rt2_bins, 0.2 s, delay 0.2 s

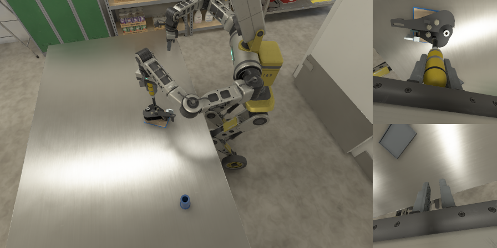R 462 -231 932, 17 2 -98, 13 -99 0, 20. L 518 157 964, 0 -4 -100, 94 -34 1, 31. Base. Camera 321 879 1743, 2 -55 -83, -100 -2 0

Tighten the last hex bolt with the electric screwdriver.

0 128 128 128 128 128 128 210 128 128 128 128 128 128 205 128 128 128
